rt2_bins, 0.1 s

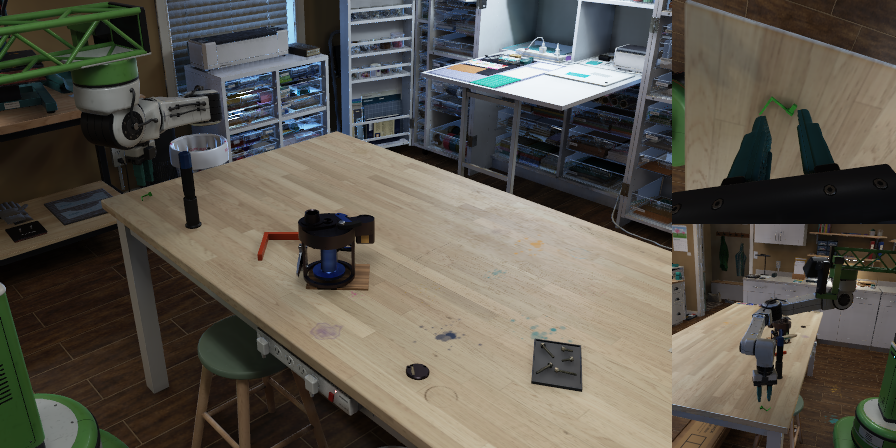R 637 458 61, 0 0 -100, 94 35 0, 30. Base. Camera -394 -1416 896, 64 63 -44, 69 -72 -2

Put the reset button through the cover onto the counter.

0 130 130 125 128 127 102 189 128 128 128
